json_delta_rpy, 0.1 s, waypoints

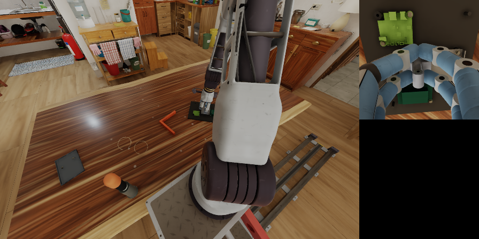R 663 -298 808, 10 -2 -99, 71 -70 9, 0, tips 18 -5 146, 18 5 146, -18 10 147, -18 -14 147. Base. Head -34 50. Camera 283 147 1356, 53 -36 -77, -56 -83 0

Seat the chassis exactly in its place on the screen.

{"arm": {"position": {"x": 2.7, "y": -0.3, "z": -1.0}, "rotation": {"roll": -0.1, "pitch": -0.2, "yaw": 0.2}, "thumb": {"thumb_x": 0.0, "thumb_y": 10.0, "thumb_z": -4.9}, "index": {"index_x": 0.0, "index_y": -15.5, "index_z": -7.9}, "middle": {"middle_x": 0.0, "middle_y": -17.5, "middle_z": -8.5}, "ring": {"ring_x": 0.0, "ring_y": 18.1, "ring_z": -7.3}}, "base": {"forward": -0.1, "left": -0.5, "turn_left": 0.0}, "head": {"pan": 0.7, "tilt": 0.0}}
